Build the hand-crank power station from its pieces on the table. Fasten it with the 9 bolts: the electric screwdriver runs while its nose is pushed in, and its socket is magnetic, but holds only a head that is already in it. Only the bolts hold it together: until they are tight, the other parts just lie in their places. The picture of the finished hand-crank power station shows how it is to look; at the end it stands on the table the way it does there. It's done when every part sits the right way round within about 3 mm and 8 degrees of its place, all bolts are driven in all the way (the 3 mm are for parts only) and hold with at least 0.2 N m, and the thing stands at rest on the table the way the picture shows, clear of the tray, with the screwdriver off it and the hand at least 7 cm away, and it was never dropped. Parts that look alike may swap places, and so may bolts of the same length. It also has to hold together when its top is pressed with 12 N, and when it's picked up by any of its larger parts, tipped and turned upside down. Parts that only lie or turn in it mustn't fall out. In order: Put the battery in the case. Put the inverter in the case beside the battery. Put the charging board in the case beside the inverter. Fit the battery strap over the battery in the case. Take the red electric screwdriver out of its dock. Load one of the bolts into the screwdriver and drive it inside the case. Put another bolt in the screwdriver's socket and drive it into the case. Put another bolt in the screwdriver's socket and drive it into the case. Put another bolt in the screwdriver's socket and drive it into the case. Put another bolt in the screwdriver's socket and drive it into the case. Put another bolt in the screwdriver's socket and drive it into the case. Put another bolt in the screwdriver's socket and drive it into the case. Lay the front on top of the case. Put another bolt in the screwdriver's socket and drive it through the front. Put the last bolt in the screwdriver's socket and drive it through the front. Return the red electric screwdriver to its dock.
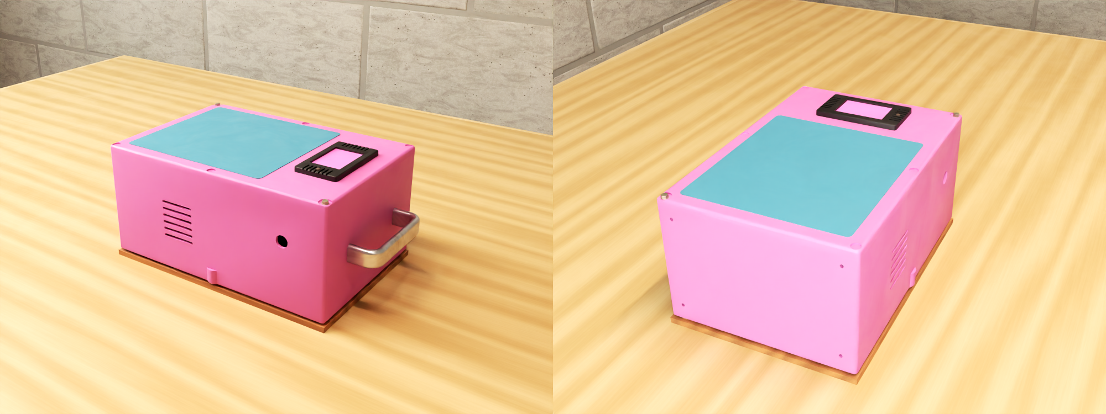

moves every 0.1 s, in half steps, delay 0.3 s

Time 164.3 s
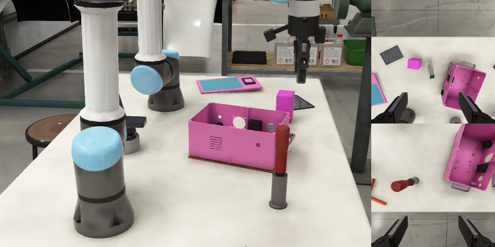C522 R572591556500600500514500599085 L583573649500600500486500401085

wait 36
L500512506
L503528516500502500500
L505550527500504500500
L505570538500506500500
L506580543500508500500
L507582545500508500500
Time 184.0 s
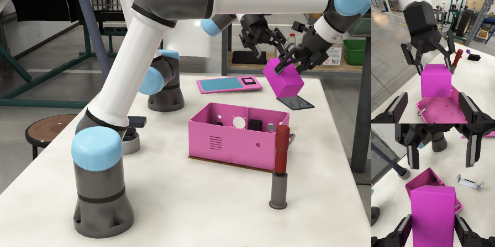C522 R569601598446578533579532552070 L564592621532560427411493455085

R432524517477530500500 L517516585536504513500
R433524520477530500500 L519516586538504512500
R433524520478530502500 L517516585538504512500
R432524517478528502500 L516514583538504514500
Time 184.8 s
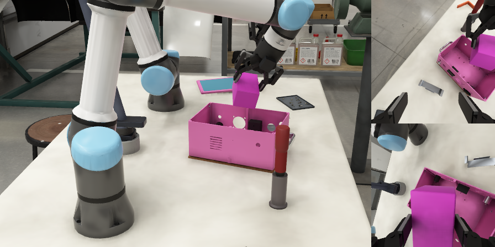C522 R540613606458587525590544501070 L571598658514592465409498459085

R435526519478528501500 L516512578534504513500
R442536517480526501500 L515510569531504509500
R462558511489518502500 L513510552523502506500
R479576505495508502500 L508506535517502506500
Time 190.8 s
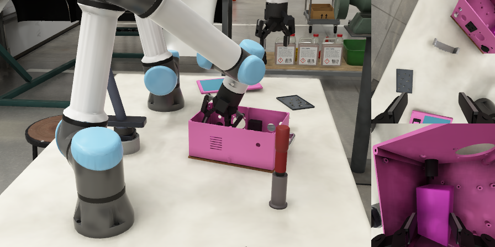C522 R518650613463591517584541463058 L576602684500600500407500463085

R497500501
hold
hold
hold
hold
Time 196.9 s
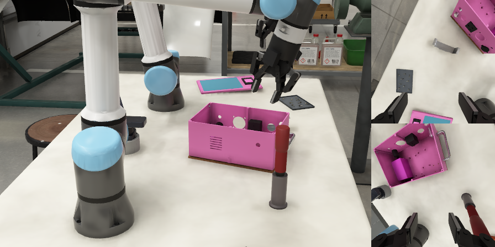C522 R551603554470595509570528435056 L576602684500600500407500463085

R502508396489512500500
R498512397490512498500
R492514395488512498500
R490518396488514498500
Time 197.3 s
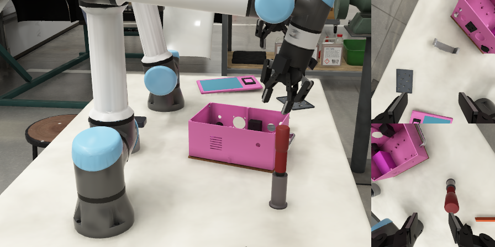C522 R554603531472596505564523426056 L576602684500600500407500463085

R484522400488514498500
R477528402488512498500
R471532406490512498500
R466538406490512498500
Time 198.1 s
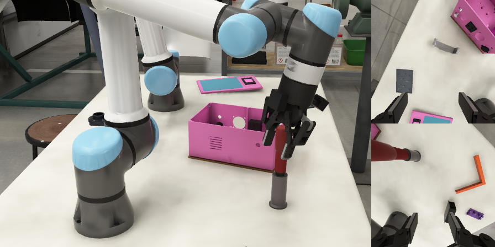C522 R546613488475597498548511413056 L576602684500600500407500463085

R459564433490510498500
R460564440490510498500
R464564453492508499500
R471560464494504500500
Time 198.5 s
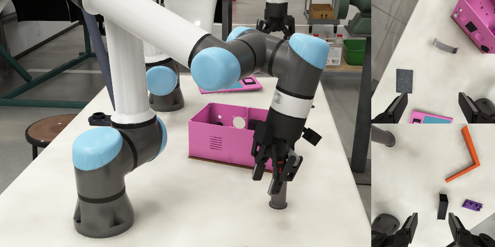C522 R537626472475597494540505408056 L576602684500600500407500463085

R480550478
R486538491496500499500
R494520498
R498506499498500499500
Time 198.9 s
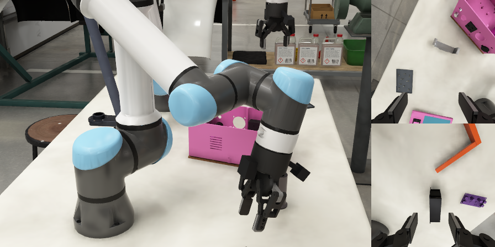C522 R530639462475597492535501406056 L576602684500600500407500463085

hold
R500500500
hold
hold
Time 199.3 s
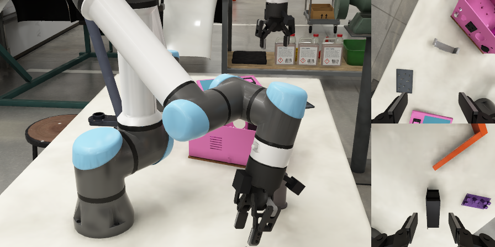C522 R529643461476597490535499406056 L576602684500600500407500463085

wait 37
R500504500
R496520499
R494536498
R494536498
R494526498501500498500
R494520498
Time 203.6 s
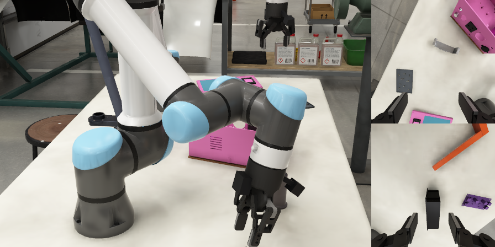C522 R528646461476597491535500406056 L576602684500600500407500463085

R496516499500500500500
R496516499
R496516499
R496516499
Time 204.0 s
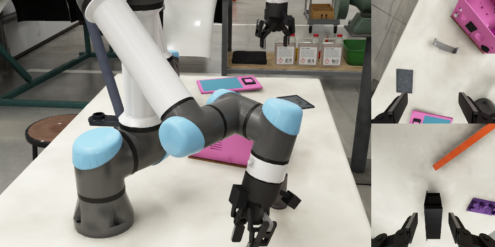C522 R527652460476597491535500406056 L576602684500600500407500463085

R496514499
R496512499
R498508499
R498506499
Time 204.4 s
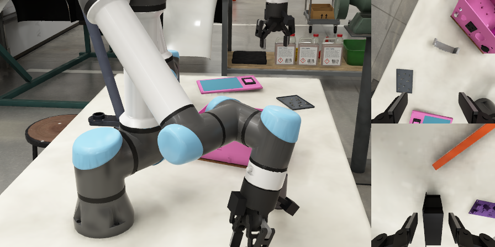C522 R526655460476597491535500406056 L576602684500600500407500463085

R500502500500500500465
hold
hold
hold
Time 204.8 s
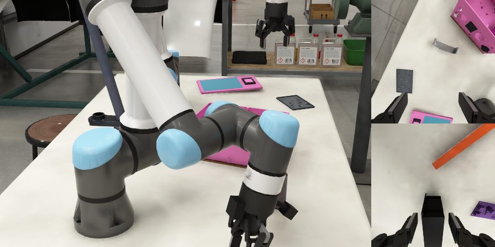C522 R526657460476597491535500406056 L576602684500600500407500463085

hold
hold
hold
hold
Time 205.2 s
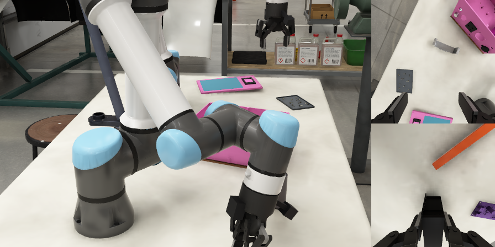C522 R526657460476597491535500406034 L576602684500600500407500463085

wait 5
R500496500 L501498496500500500493
R501474503500498500500 L504494478494502504500
R506448507498496499500 L506488455488504508500
R518422520494492498500 L509482431482506513500
R527412531491488495500 L509478412479506518500
R534410540490482492500 L512476404475508521500
R539412549490478492500 L513474402473508520500
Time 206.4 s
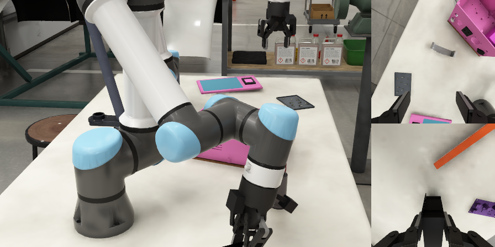C522 R527650461477597490537499407034 L577600677496600494407494465078

R544414553488476493500 L515474403473508520500
R546418555486474491500 L515474401473508522500
R544426561487474489500 L515474403473508522500
R546428566485474488500 L513474402473508520500
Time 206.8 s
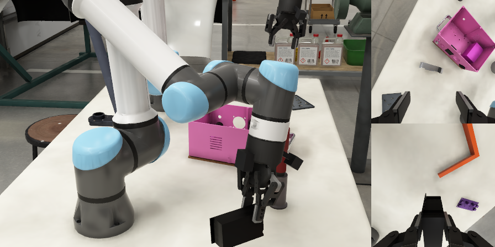C522 R535631471485597479549489414034 L580595657482596478407476473078

R546434571485474490500 L513474402473508520500
R547438575485472488500 L513474402471508521500
R545442579485470488500 L513474402471508521500
R542444582485470488500 L511478406473508520500
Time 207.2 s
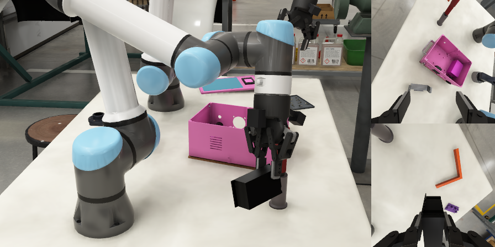C522 R544615485498594467564476427034 L583589635466587463410459485078

R539452585485470488500 L501492417479506516500
R539454589483470487500 L492508431485504512500
R537458595483470487500 L487516455491502507500
R534462598483468487500 L488518476
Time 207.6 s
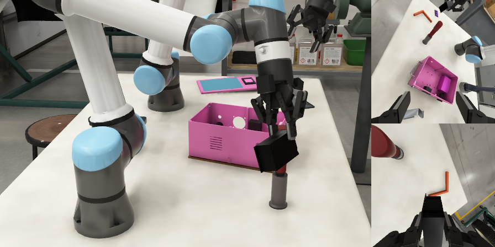C522 R554603503515590458575462446034 L585584615452573451416445499078

R530466597485470488500 L493510491
R529470600485470488500
R526474602484470486500 L500500500
R524478603484470486500
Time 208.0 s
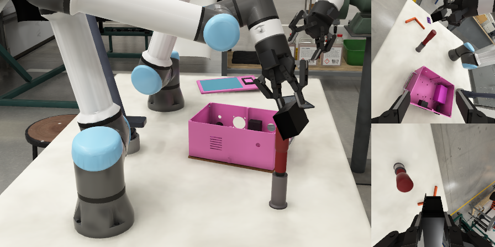C522 R561594524533582453581450470034 L582587606448569449419442504078

R519484605483470487500
R513490603483470487500
R510496604484468486500
R505502606483468487500
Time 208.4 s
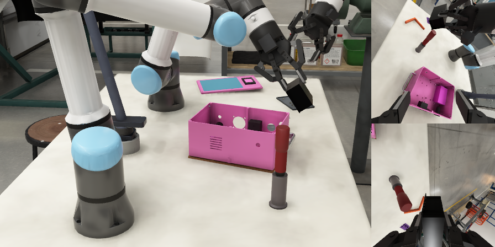C522 R567589547551572454580440495034 L582587606449569448419442503078

R501510607483470487500
R499518606486472486500
R496528603485472488500
R494534596485472488500
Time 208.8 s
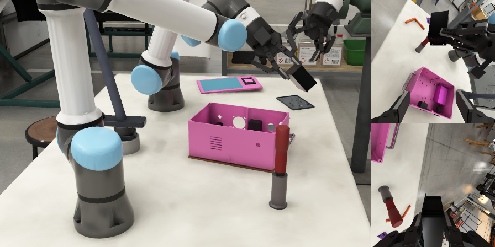C522 R568589570568561459572434520034 L582587606449569448419442503078

R493536589485474488500
R493532576489478490500
R495522554492486493500
R498516533493490495500
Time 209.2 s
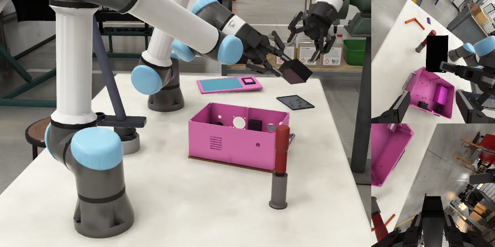C522 R567595593580551469560432542034 L582587606449569448419442503078

R499508515497494497500
hold
R501498498
hold
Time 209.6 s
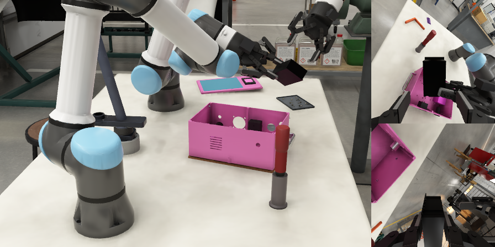C522 R565600604585546475552432552034 L582587606449569448419442503078

hold
hold
R500496500499500497500
hold
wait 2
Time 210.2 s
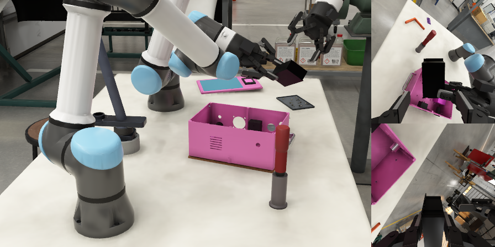C522 R566600604585546475552431551034 L582587606449568448419442503078

L498502499
L490514492
L479524482
L473532475
L472534472502500501500
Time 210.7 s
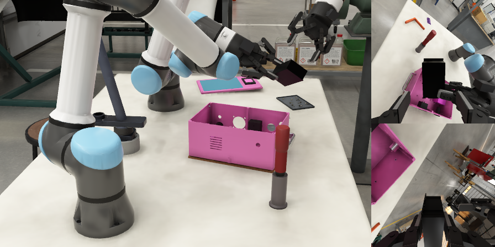C522 R566600604585546475551431551034 L582588606449568448419442503078

L474530478
L482522485500498500500
L489512490
L494506493
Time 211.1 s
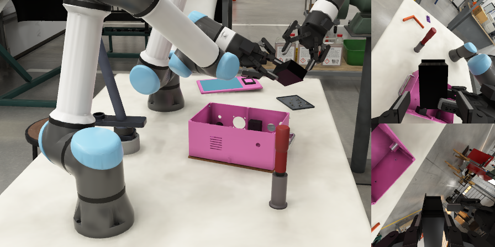C522 R566600604585546475551431551034 L576595600448568449419441503078

L499502497
L500502500500500500466
hold
hold
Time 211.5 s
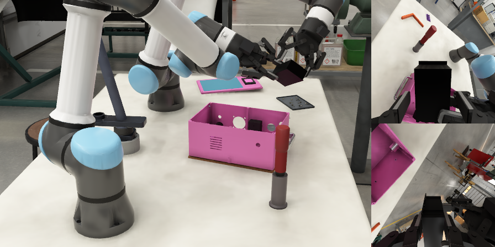C522 R566600604585546475551431551034 L574597598448568449419441503078

R500498500
hold
hold
hold
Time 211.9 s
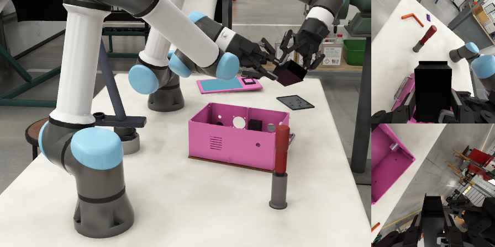C522 R565600604585546475552431551034 L574598598448568449419441503057

hold
R500498500498500499500
hold
hold
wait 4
